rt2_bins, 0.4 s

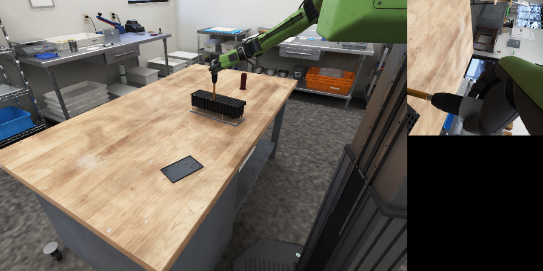R 422 -593 276, 71 -47 -52, 55 83 0, 27, tips 14 25 124, 23 67 125, 6 66 125, -10 43 55. Base. Camera 267 522 606, 16 -83 -54, -98 -19 0

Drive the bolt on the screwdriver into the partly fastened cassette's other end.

0 127 128 126 128 127 127 223 129 128 127 128 128 128 128 128 128 128 128 128 128 128 128
